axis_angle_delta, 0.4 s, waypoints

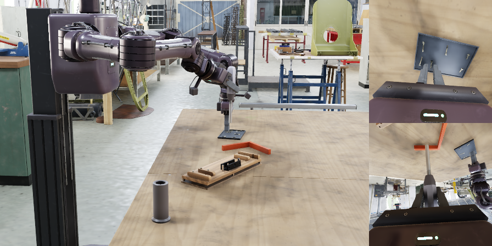R 561 25 1009, 64 55 -54, -65 76 -1, 29. L 539 362 784, 0 -1 -100, -6 -100 1, 13. Base. Camera 560 -1653 1265, -10 97 -22, 99 10 0

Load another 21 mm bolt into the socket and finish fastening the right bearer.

right position: 0.0 0.0 0.1; rotation: 0.94 -0.34 -0.02 0.1; gripper: 0.0
left position: 0.0 -0.1 -1.0; rotation: 0.21 -0.13 -0.97 1.9
base: 0.0 0.0 0.0
